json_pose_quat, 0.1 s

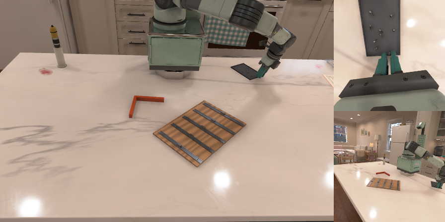R 57 450 21, -24 -13 -96, -59 81 4, 13. Camera 1155 -93 649, -78 5 -62, 3 100 4
{"arm": {"position": [0.057, 0.450, 0.021], "rotation": [0.136, 0.309, -0.941, 0.025], "gripper": 0.013}}

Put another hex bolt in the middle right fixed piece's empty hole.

{"arm": {"position": [0.054, 0.449, 0.022], "rotation": [0.091, 0.360, -0.928, 0.019]}}
